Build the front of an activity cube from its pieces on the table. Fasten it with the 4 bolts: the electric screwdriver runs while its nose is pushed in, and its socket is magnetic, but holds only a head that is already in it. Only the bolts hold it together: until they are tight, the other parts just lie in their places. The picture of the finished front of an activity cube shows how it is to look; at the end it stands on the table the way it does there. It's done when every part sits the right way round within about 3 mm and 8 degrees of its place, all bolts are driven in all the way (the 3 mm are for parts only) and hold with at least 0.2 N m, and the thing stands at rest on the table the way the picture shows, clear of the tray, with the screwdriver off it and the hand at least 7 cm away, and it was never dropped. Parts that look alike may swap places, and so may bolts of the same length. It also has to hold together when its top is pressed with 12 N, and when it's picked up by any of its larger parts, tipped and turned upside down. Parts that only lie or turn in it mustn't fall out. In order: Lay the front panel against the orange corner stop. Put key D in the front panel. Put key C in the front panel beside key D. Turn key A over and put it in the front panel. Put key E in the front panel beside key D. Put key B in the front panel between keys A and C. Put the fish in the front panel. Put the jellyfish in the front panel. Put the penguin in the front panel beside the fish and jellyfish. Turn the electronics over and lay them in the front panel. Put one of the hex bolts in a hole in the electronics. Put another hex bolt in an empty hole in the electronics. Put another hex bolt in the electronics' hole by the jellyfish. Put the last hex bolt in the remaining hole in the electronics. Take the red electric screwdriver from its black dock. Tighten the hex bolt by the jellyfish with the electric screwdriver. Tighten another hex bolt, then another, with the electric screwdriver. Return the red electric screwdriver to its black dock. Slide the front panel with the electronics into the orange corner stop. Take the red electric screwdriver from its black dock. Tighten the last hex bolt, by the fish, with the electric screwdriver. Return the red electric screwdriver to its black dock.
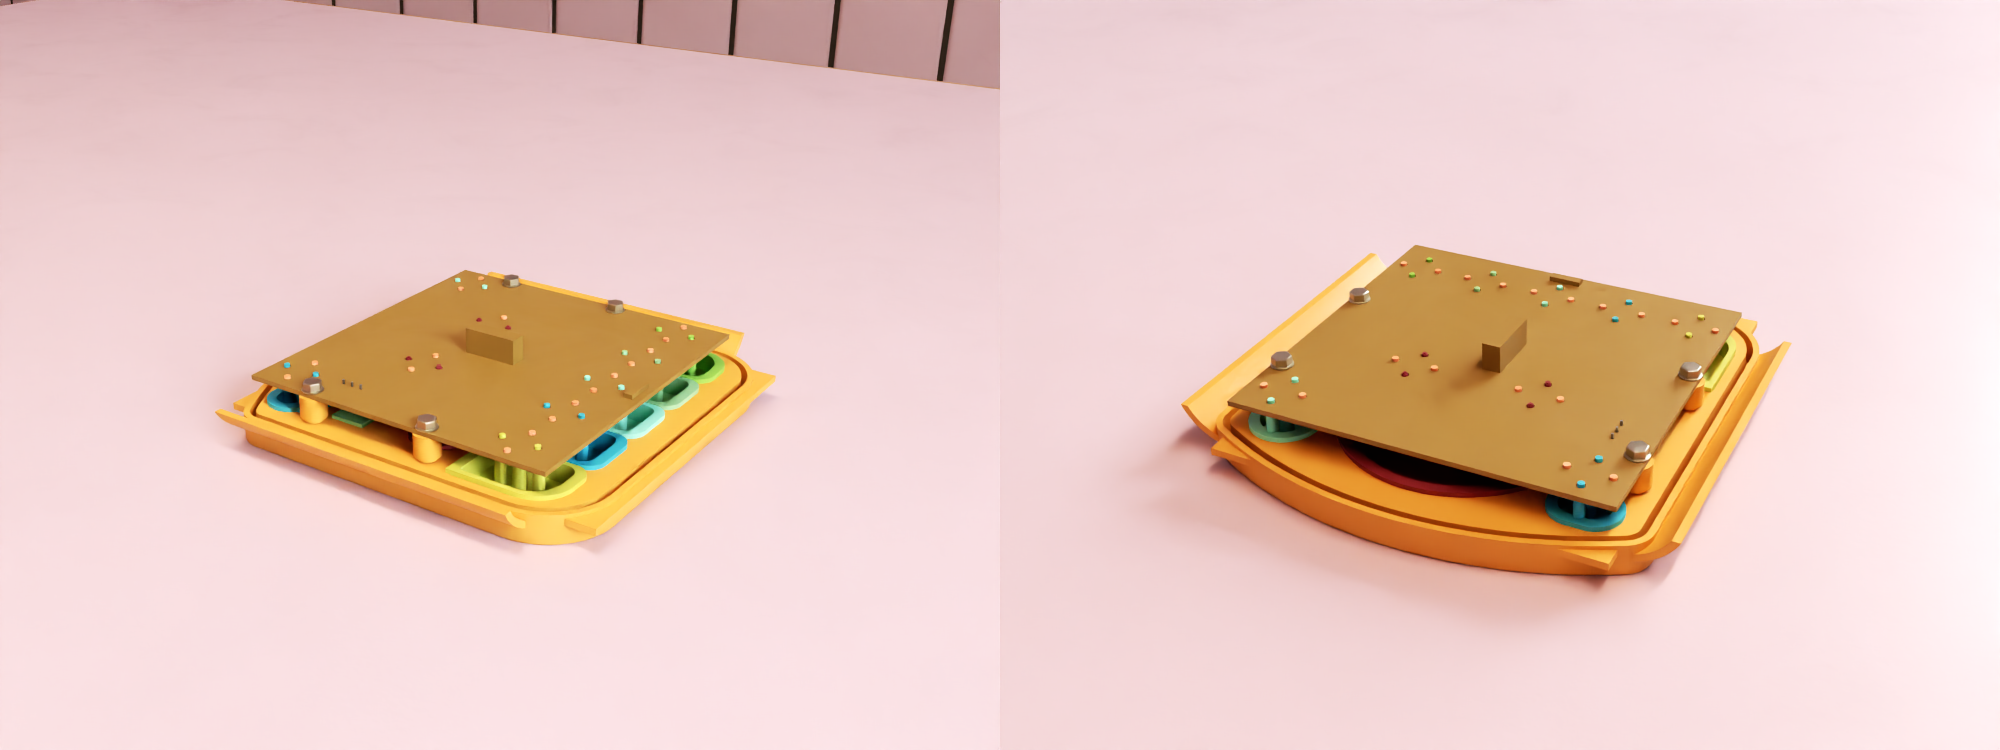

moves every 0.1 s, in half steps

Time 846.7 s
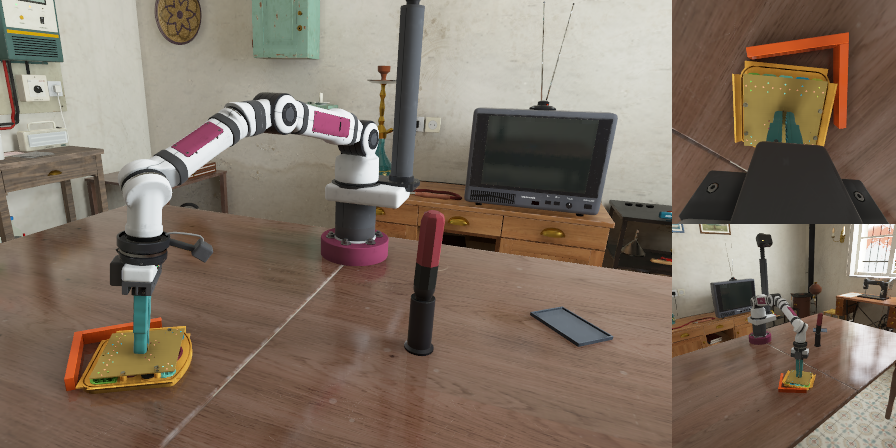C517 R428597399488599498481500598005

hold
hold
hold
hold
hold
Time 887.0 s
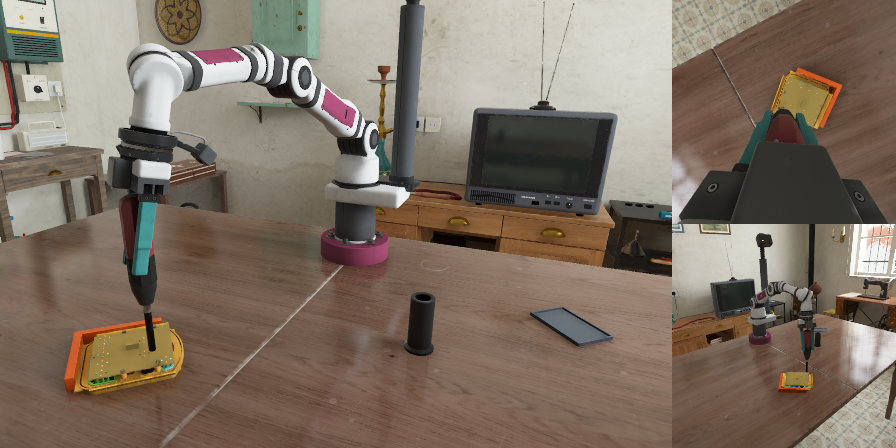C517 R434560390484598487438500578034

hold
hold
hold
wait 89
R502500501
R504502500
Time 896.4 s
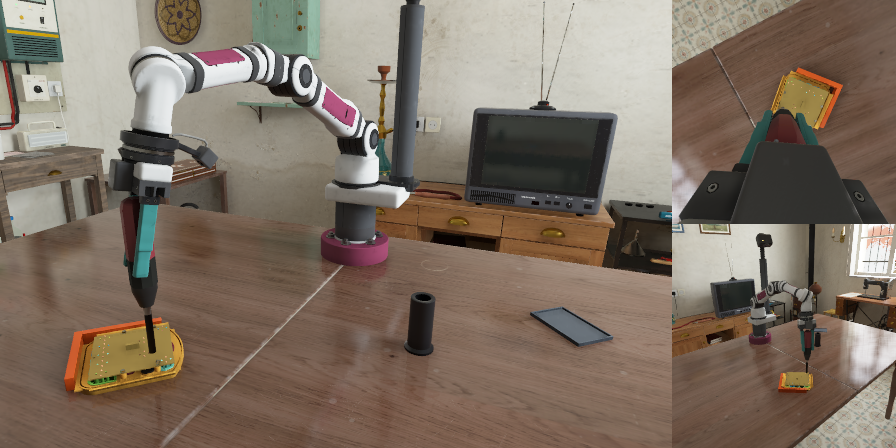C517 R434561390483598487438500578034

R508502497
R512504497497498501500
R512504499
R507504499
R505504498
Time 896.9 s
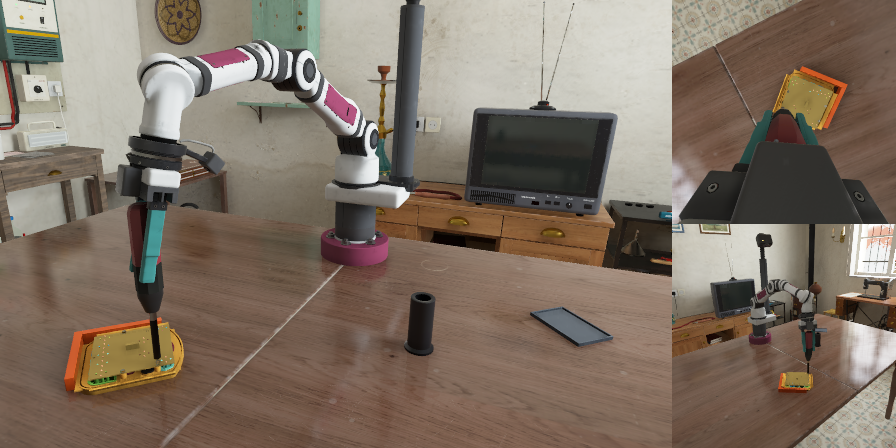C517 R436563389483598486437500578034

R503504499
hold
R500500500
R500500500
R500500500
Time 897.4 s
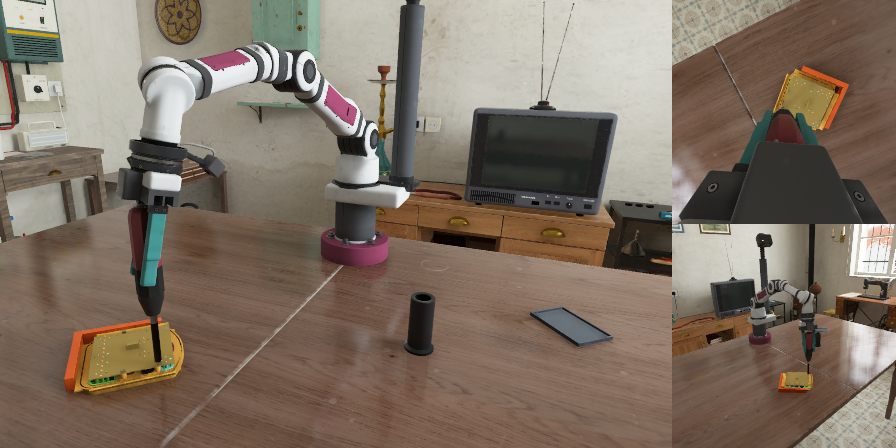C517 R436563389483598486437500578034

R500500500
R499500497
hold
R499500497
R498498499
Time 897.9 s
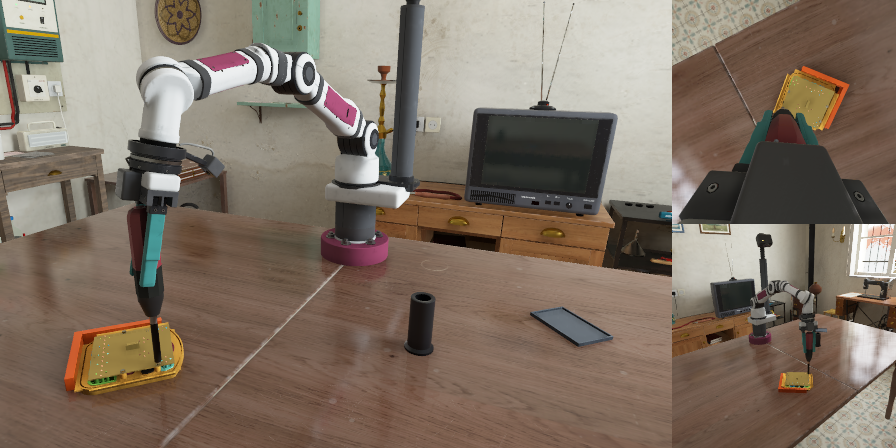C517 R436563389483598486437500578034

hold
hold
R498500499
hold
R498504499
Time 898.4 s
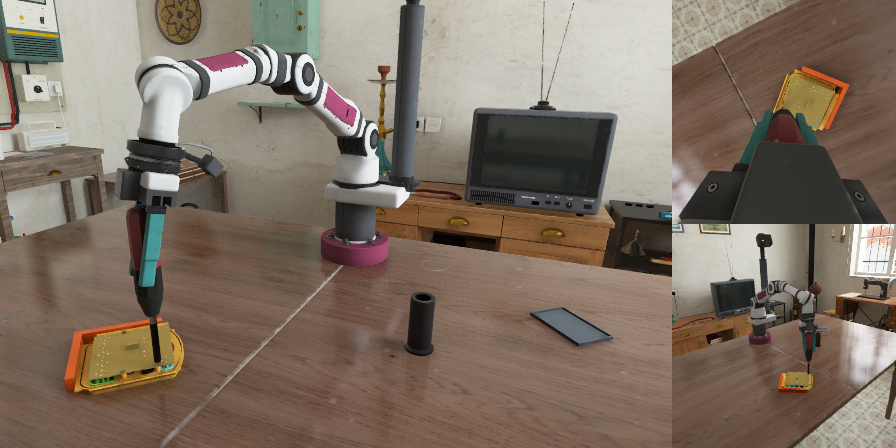C517 R436563389484598486437500578034

R500506500
R500508500
R500508500
R498508499
R498508499
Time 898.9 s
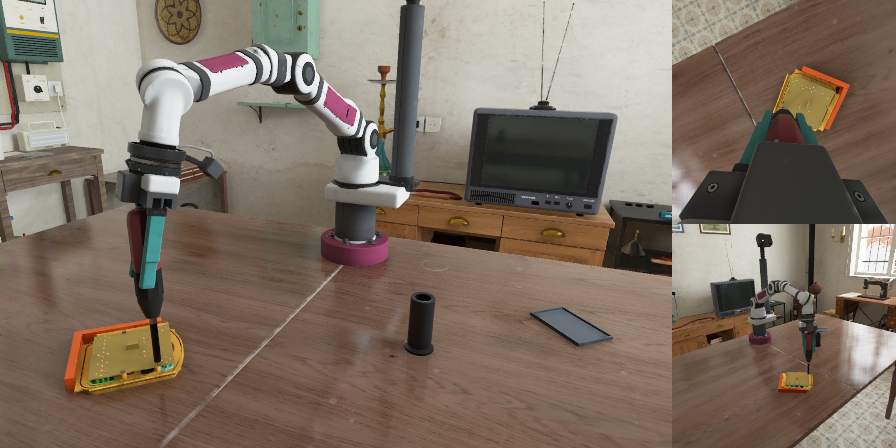C517 R436564389484598486437500577034

R500510500
R501510498
R499510497
R498512499
R498514499
